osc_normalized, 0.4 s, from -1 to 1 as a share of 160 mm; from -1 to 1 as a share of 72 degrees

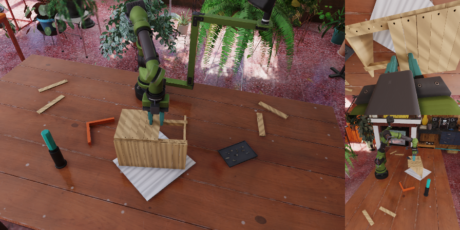R 376 158 188, 0 0 -100, 21 -98 0, 31. Camera 1028 377 887, -70 -17 -70, -25 97 2

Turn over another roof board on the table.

[0.006, -0.004, 0.167, 0.000, 0.000, 0.000, 0.06]
